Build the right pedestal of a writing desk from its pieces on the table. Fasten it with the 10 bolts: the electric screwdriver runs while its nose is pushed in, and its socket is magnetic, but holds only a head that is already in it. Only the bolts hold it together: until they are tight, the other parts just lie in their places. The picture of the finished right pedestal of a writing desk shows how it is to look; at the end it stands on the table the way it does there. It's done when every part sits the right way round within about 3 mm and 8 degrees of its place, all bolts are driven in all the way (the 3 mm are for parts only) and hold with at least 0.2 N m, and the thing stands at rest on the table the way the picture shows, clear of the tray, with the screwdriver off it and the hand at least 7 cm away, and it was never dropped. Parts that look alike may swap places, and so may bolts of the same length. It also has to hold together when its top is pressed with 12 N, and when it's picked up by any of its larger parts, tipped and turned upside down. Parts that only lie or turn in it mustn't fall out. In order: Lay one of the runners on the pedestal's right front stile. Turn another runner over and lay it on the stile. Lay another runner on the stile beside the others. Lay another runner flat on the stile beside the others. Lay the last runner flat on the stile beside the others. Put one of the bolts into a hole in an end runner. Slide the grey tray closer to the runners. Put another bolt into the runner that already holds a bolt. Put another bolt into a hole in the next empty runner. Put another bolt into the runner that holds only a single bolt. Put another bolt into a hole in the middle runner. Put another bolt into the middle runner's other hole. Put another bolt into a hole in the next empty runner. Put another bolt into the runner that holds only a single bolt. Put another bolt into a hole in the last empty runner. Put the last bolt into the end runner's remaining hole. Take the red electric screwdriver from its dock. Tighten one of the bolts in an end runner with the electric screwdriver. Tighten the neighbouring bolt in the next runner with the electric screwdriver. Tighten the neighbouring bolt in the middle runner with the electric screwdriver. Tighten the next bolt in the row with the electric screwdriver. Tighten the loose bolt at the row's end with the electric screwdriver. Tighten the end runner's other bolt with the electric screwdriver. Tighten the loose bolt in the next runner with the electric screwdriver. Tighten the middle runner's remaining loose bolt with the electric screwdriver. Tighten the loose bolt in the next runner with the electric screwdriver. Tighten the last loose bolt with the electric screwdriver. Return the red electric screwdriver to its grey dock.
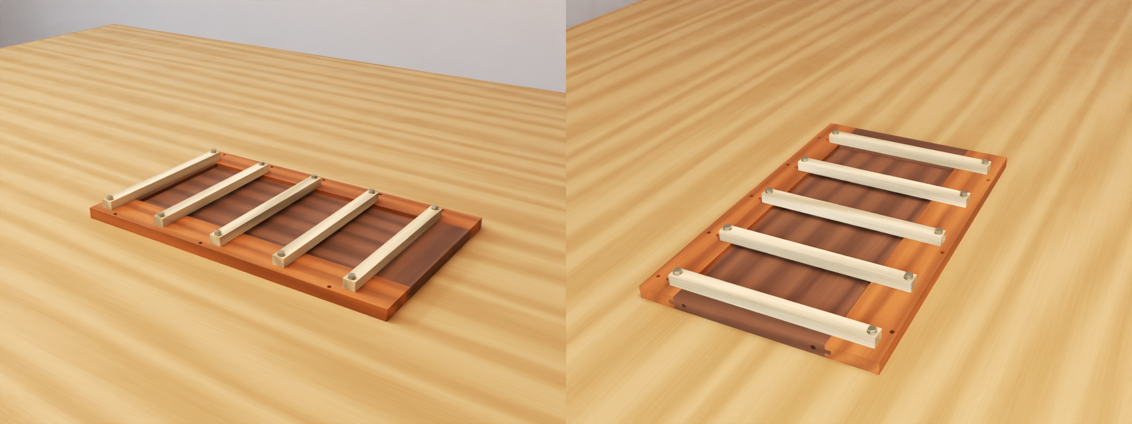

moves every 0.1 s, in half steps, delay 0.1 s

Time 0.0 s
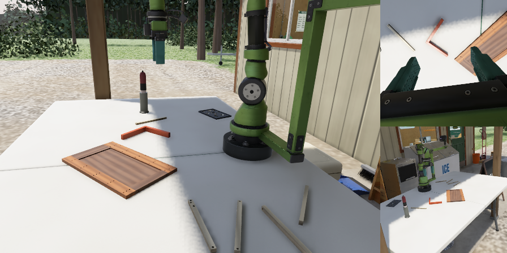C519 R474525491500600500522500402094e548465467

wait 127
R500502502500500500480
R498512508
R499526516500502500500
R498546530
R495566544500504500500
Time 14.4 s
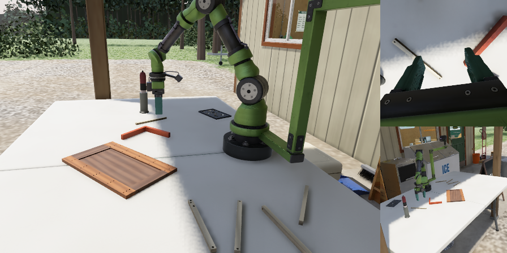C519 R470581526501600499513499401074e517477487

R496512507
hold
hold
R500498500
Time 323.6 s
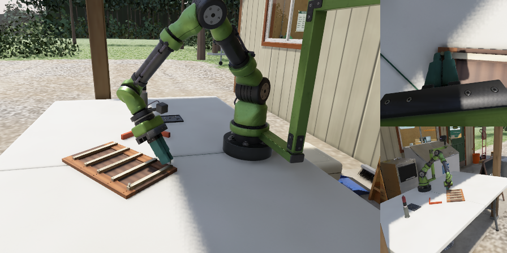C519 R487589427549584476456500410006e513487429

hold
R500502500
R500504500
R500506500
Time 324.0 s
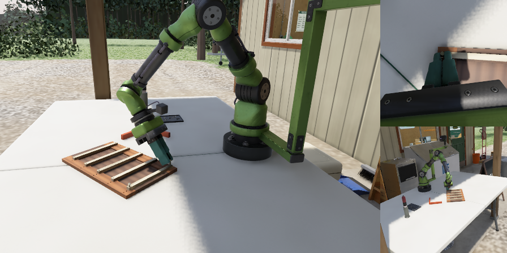C519 R487590427549584476456500410006e512487429

R500508500
R500500500500500500500
hold
hold
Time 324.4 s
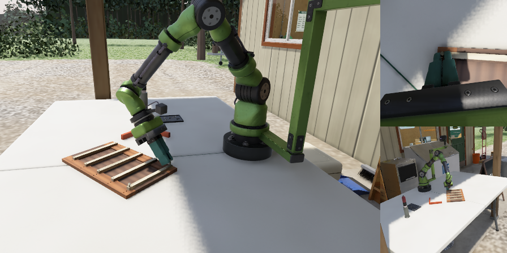C519 R487590427550583476456500410006e512487429

hold
hold
hold
hold
hold
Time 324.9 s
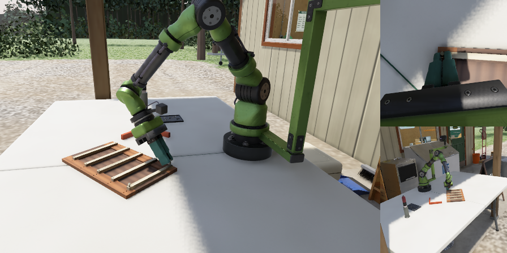C519 R487590427550583476456500410006e512487429

hold
hold
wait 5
R500496500
hold
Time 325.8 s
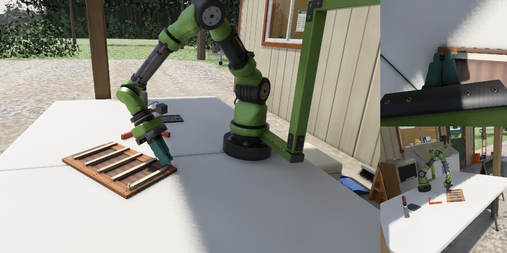C519 R487590427550583476456500410006e512487429

hold
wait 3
Re498496508
hold
R500498500
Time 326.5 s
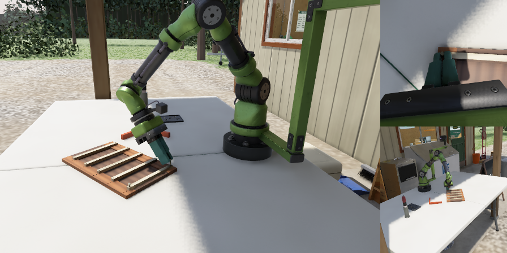C519 R487589427550583476456500410006e512487429

hold
hold
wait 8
R500500500500498498500
R500502502498498498500
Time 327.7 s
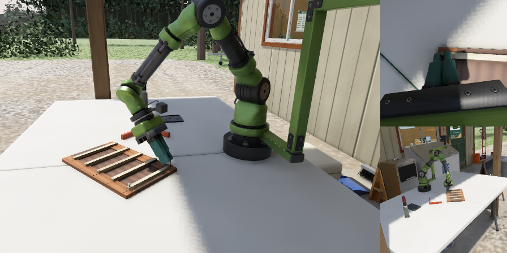C519 R487589427550583476456500410006e512486430

R500502502498498498500
hold
R500502500500498500500
R500504500
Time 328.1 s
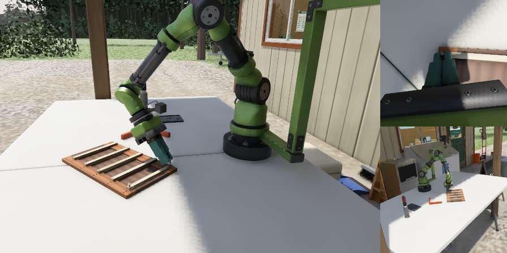C519 R487589427551582476457500410006e511487430

R500504500
hold
R500502500
R500504500
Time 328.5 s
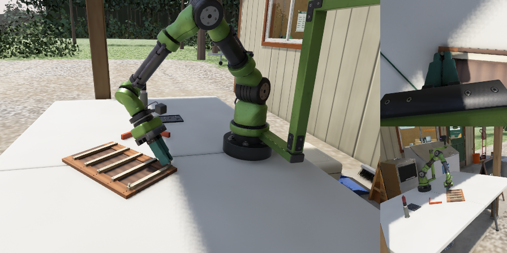C519 R487590427551582476458500409006e511487430

hold
R500504500
R500504500
hold
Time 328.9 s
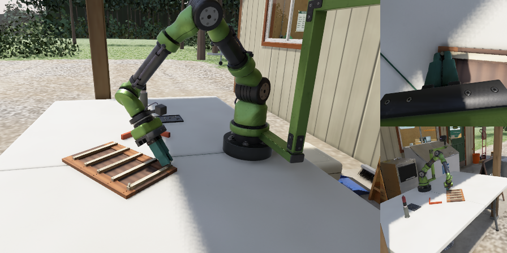C519 R487591427551582476458500409006e510488430

R500502500
hold
R500500500
hold
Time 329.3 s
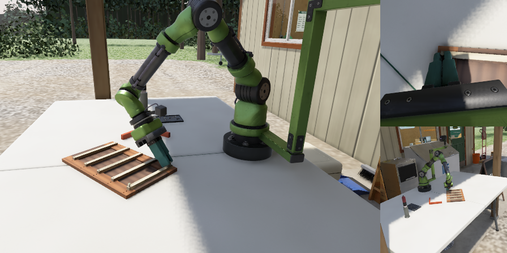C519 R487591427551582476458500409006e510488429

Re486480552
hold
hold
hold
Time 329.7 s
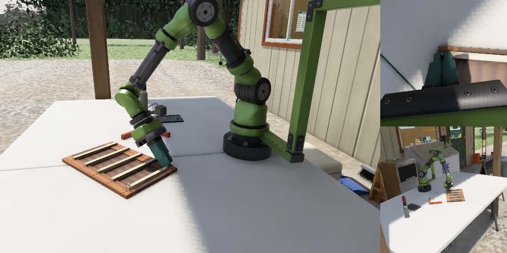C519 R487591427551582476458500409006e508485436

hold
hold
hold
hold
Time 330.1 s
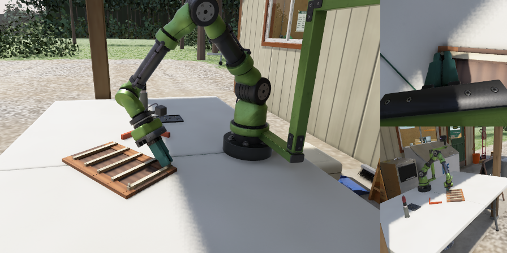C519 R487591427551582476458500409006e508485436

hold
hold
hold
hold
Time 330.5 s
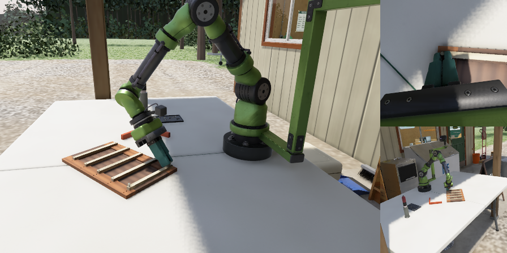C519 R487591427551582476458500409006e508485436

hold
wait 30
R500500500500500500514
R500500500500500500507
hold
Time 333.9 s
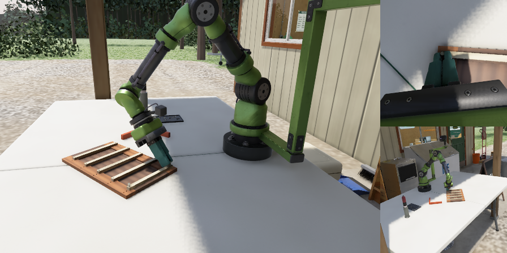C519 R487591427551582476458500409006e508485436

hold
hold
R500496500
R500488500
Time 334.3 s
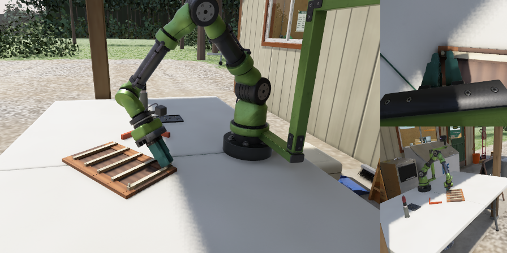C519 R487591427551582476458500409013e508485436

R500480502
R497474505503500505500
R486474518511504514503
R473478531519508526500
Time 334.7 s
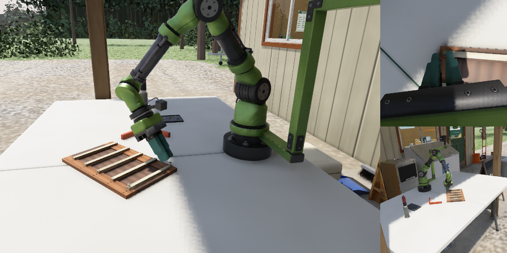C519 R486587428549584477457500410013e511483437

R456486548527512540500
R442494564534516554500
R439502573539520561503
R441506580543522561503
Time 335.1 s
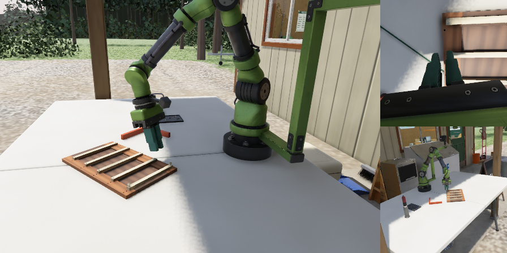C519 R476584439517598494448504415013e522476439

R454504587548524558496
R466500589548526554500
R479500575542522545500e532526431
R488500561534518533506
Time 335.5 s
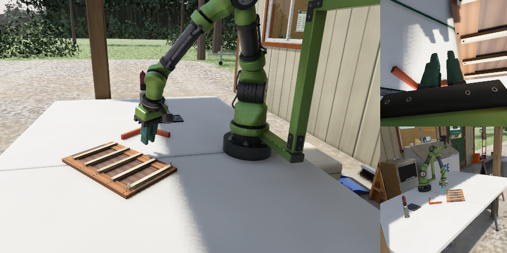C519 R467585457479594527431505427014e532475432

R493502554531516529500e514542431
R495500558531518529500e504546438
R495500576531524531500e492562429
R492500592529530530500
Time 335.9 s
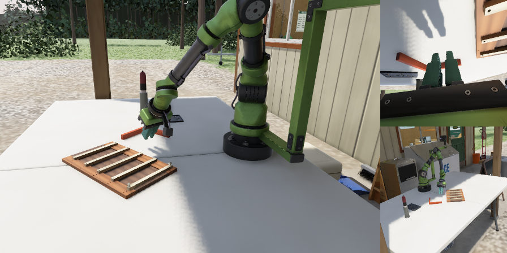C519 R465585470465578551422505438012e535483418

R490502600520534522500e449574451
R488502602512536513500
R488502604505536505500
R490502604502538500500
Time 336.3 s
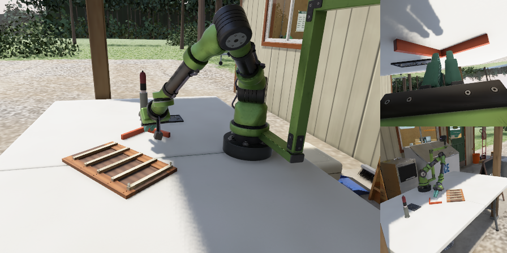C519 R463586491470566569408500460012e524497408

R494502603500540500500
R501502600500540500500
R506504601498538500500e426506573
R510504604498538502500
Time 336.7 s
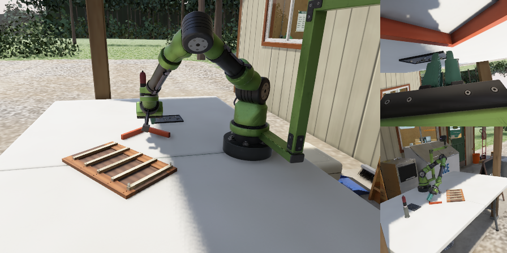C519 R462586514492566575401501488012e506500420

R514500603498540502500
R517498599500542500500
R517502597502540498500
R517506591502536498500
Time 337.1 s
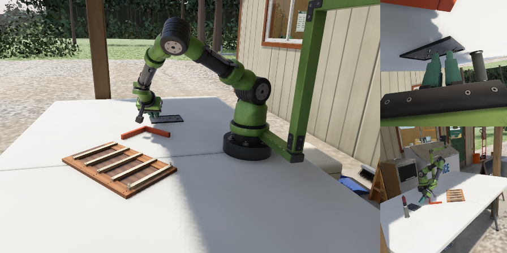C519 R465587536514566573402500519012e492503437

R514508574504528499500
R510510551504520501500
R505510527502512500500
R500508512
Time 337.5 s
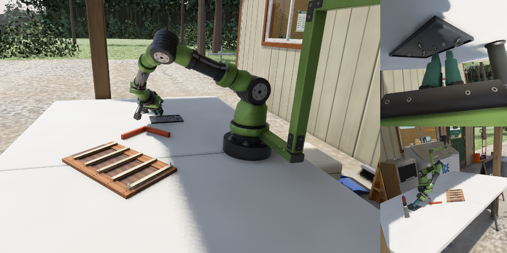C519 R468589550529565571407500538012e484510450

R499504504
R500502502
hold
hold
hold
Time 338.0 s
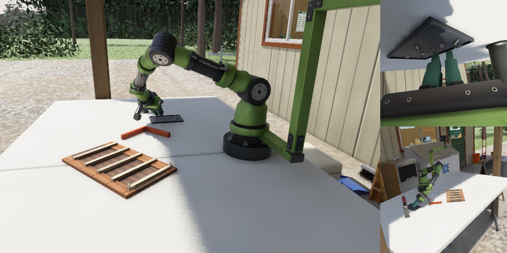C519 R468589551530564571408500538012e482512452

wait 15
R498502500502502500500
R498504500
R498506500
R500508500
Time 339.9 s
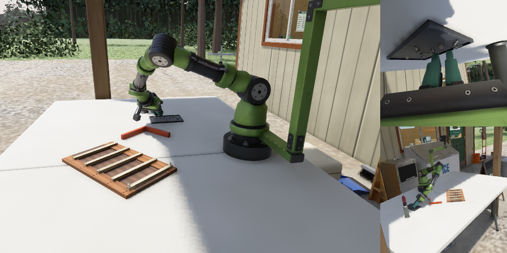C519 R468590551530564571408500539012e482513451

R500510500
R502510500
R500510500
R500508500
